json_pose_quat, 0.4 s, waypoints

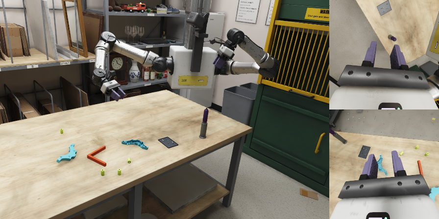R 400 -506 317, 57 67 -48, 76 -65 0, 36. L 423 23 520, -8 -41 -91, -99 16 1, 36. Base. Camera 1776 -525 834, -90 18 -39, 17 98 7
{"right": {"position": [0.400, -0.506, 0.317], "rotation": [0.216, -0.780, -0.361, -0.464], "gripper": 0.036}, "left": {"position": [0.423, 0.023, 0.520], "rotation": [0.168, 0.634, -0.743, 0.136], "gripper": 0.036}, "base": [0.000, 0.000, 0.000]}

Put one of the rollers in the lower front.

{"right": {"position": [0.399, -0.505, 0.317], "rotation": [0.217, -0.780, -0.361, -0.463]}, "left": {"position": [0.422, 0.025, 0.519], "rotation": [0.168, 0.635, -0.742, 0.136]}, "base": [0.080, 0.048, -0.133]}
